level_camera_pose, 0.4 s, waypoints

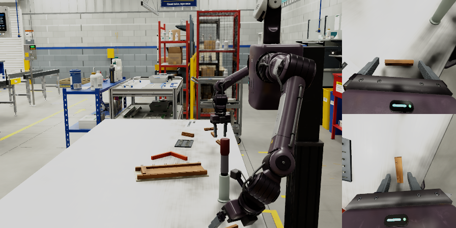R 281 520 2059, 0 100 0, 98 0 22, 46. L 168 530 1014, -34 76 55, 87 4 49, 110. Base. Camera 1336, 0 19 98, 100 1 0
R570630765500600500598500522046 L542632503466576555587504549110 B500500500

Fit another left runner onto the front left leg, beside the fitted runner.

L542639504462571559584501554110
